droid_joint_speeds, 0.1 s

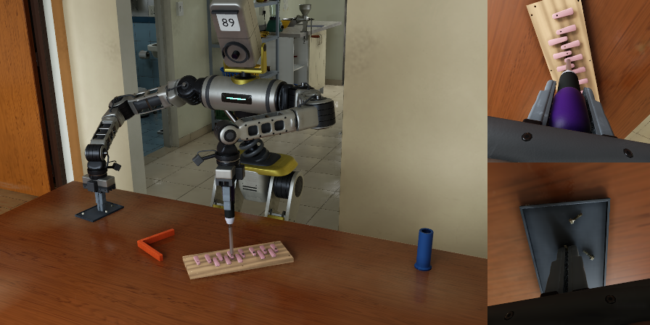R joints 34 73 -55 96 -107 72 -160, 378 -424 15, 0 0 -100, -1 100 0, 2. L joints 97 34 -100 81 -83 85 -29, 519 182 194, -1 0 -100, -97 -26 0, 34. Torso joints 402. Base. Camera 1817 891 829, -84 -43 -33, -45 89 -2

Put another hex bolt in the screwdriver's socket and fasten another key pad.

[0.00, 0.00, 0.00, 0.00, 0.00, 0.00, 0.00, 0.97, -0.02, 0.00, -0.01, 0.00, -0.01, -0.02, 0.00, 0.78, 0.000, 0.000, 0.000, 0.00]
